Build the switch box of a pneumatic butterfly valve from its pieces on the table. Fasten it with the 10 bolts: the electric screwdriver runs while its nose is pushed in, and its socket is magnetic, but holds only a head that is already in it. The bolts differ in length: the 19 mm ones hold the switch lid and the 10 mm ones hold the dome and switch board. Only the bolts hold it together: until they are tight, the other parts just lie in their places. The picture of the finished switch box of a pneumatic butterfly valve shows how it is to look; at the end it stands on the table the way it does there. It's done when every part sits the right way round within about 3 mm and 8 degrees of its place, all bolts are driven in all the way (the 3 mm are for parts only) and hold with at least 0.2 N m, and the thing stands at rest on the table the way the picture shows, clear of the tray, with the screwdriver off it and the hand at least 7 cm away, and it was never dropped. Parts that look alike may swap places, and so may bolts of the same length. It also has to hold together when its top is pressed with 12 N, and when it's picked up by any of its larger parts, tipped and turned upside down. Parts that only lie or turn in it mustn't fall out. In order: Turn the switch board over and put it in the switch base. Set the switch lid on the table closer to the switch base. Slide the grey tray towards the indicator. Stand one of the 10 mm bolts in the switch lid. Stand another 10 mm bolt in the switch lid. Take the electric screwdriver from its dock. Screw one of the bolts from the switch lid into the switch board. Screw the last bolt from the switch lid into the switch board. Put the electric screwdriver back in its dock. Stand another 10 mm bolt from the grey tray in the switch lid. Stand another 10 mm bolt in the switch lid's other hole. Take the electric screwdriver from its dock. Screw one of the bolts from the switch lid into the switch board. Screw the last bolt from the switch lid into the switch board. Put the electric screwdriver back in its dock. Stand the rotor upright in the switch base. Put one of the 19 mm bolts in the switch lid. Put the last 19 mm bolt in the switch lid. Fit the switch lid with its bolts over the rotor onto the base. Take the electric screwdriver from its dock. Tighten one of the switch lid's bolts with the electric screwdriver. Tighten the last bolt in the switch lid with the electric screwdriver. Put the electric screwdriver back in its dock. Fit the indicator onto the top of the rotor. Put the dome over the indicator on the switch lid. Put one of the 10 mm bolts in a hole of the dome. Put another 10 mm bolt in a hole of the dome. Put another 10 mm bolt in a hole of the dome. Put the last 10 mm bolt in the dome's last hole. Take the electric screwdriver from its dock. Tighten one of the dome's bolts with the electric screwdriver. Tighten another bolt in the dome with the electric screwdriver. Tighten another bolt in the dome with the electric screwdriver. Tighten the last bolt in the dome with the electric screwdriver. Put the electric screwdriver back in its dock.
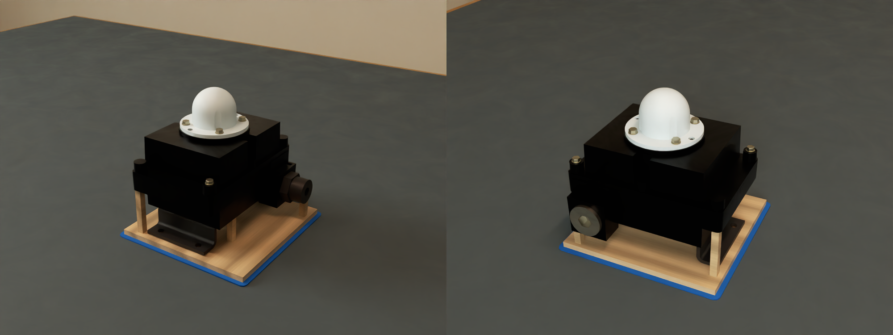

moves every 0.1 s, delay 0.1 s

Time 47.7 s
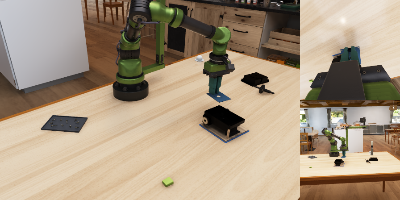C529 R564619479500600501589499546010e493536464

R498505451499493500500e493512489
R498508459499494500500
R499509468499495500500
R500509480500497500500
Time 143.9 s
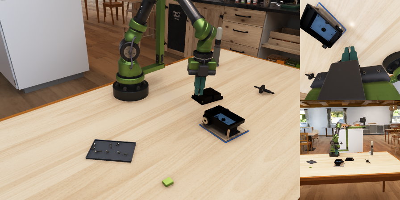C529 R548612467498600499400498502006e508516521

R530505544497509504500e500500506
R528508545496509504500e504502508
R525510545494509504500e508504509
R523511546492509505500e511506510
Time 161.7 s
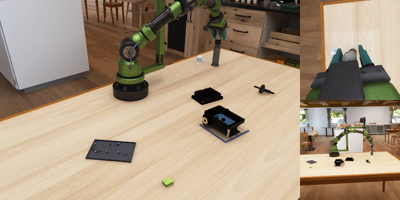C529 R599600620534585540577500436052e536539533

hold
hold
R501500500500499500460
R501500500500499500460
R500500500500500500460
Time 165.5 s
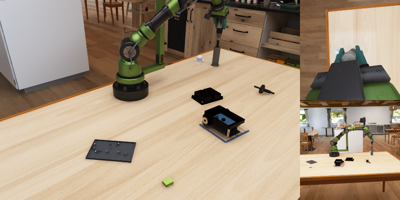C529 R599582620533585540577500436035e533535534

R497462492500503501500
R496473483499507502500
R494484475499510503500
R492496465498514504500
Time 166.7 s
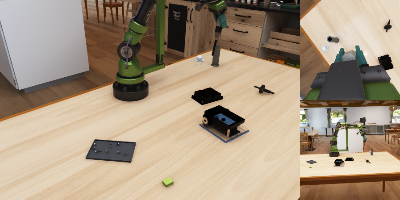C529 R590575578540591513528501404035e509516520

R488512454498519500500
R488512455498519499500
R489513456498519499500
R489514456498518498500
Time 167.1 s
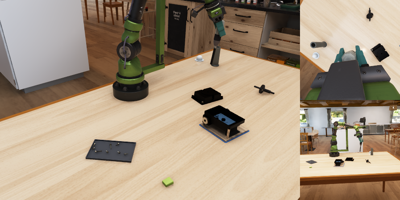C529 R585581558543590499500499400035e497512519

R488514455498518497500
R488513454499519497500
R489513454499519496500
R490514457499517496500
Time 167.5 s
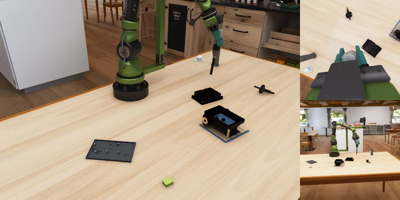C529 R580587539544588485472498404035e487510521

R490515461499515496500
R492515470499512497500
R495515480499508497500
R497512489500505498500
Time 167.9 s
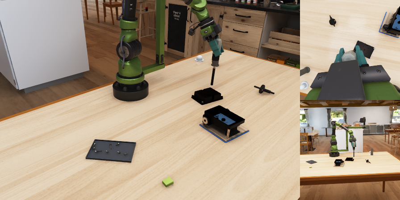C529 R577594524546585475453499412035e483509523

R498508496
R500504499
R500502501
R500501501
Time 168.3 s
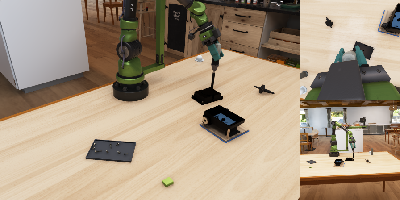C529 R576597522546585474451500413035e484510522

hold
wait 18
R500500500
R501501500
R501502500
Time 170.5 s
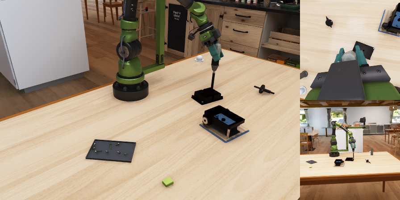C529 R577598522546585474451500413035e485510522

R500502501
R500502501
R500503500
R500504499
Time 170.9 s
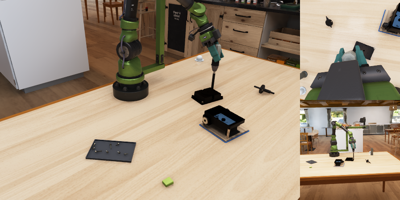C529 R577598522546585474451500413035e485510521

R499505499
hold
R499504499
hold
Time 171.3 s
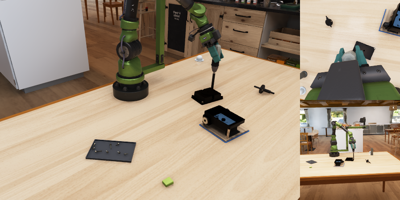C529 R577599522546585474451500413035e486510521

hold
hold
hold
R500501500
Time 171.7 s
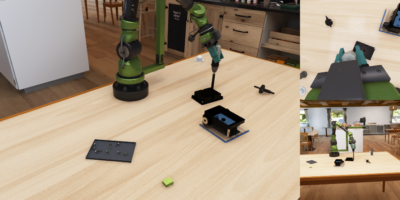C529 R577599522546585474451500413035e486510521

R500500500
R500500500
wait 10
R500500500
R500499500
R500496500
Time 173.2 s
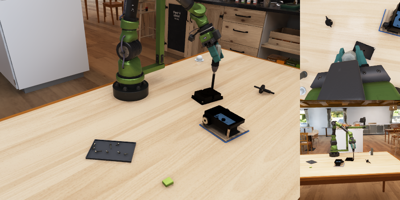C529 R577599522546585474451500413035e486510521

R500492501
R500487501
R500482501
R499478495
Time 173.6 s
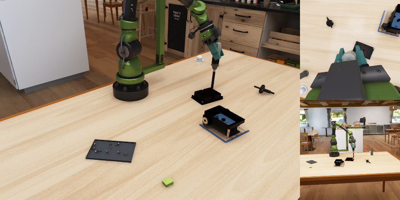C529 R577595522546585474451500413035e484509522

R499476487
R498478476
R497480465
R497483456
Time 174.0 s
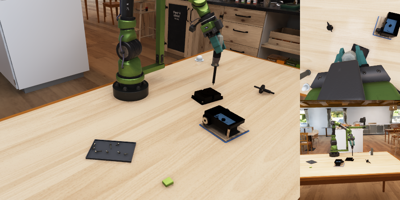C529 R576586515546585474451500413035e478509525

R497486450
R497490447
R496492445
R495494444
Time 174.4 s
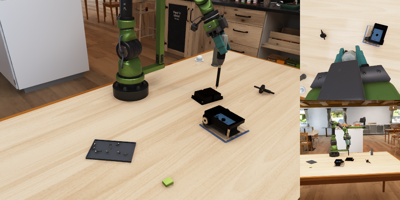C529 R575581493546585474451500413035e476509525

R496495445
R497498447
R496502450
R496507458
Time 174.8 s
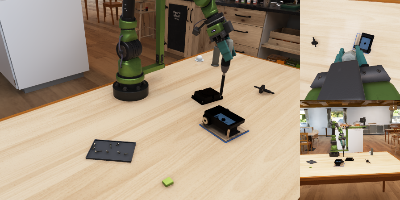C529 R574580470546585474451500413035e480509520

R497511470
R498514482
R499515493
R499513499
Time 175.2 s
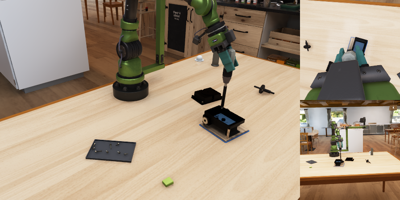C529 R573585458546585474451500413035e485510514

R499510500
R499506500
R500503500
hold
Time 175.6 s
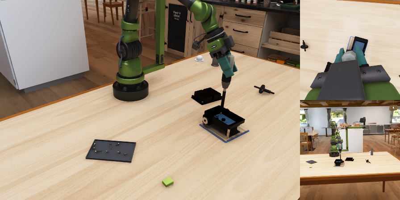C529 R572589458546585474450500413035e486510513

hold
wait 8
R500500500
R500501500
R500502500
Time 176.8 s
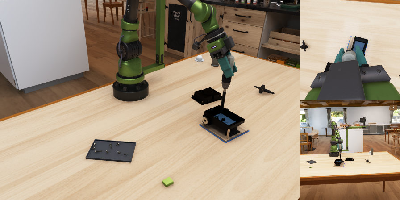C529 R572590458546585474450500413035e487510513

R500502500
R500502500
R500502500
hold
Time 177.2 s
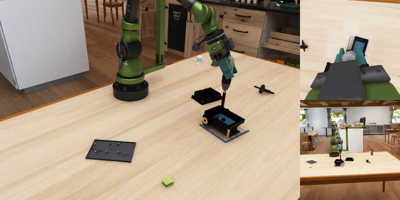C529 R573591458546585474451500413035e487510512

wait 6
R499500500
R499501500
R500502500
R500502500
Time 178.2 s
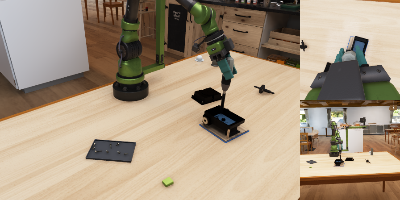C529 R572591458546585474450500413035e487510512

R500503500
R499505500
R499506500
R500506500
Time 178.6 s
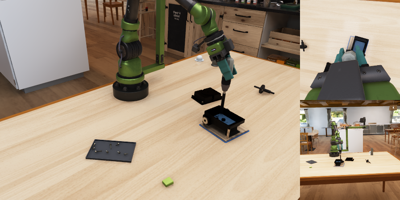C529 R572592458546585474450500413035e487510512

R500506500
hold
R499505500
hold
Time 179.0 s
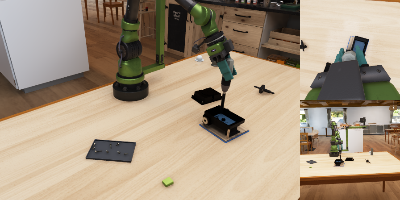C529 R572592458546585474451500413035e487510512

hold
hold
hold
hold
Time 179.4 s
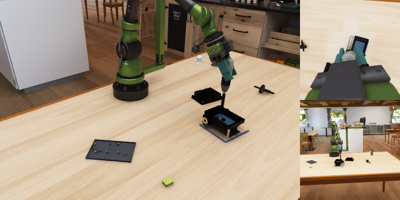C529 R572592458546585474450500413035e487510512

R500505500
hold
hold
R499505500
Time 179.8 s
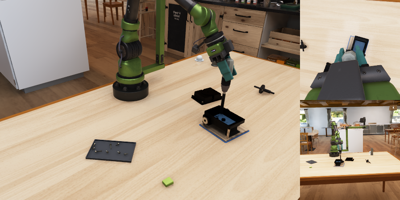C529 R572593458546585474451500413035e487510512

hold
hold
hold
hold
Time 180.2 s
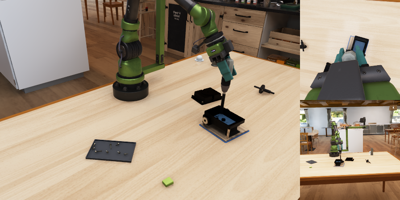C529 R572593458546585474450500413035e487510512

R500505500
hold
hold
hold
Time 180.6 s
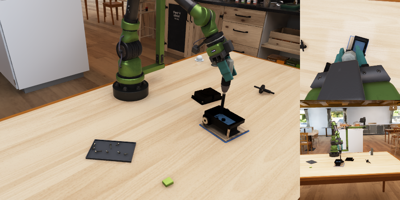C529 R572593458546585474451500413035e488510512

hold
hold
hold
hold
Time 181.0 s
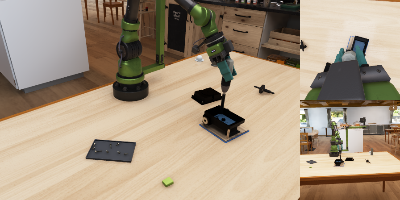C529 R572593458546585474451500413035e488510512

R500505500
hold
hold
hold
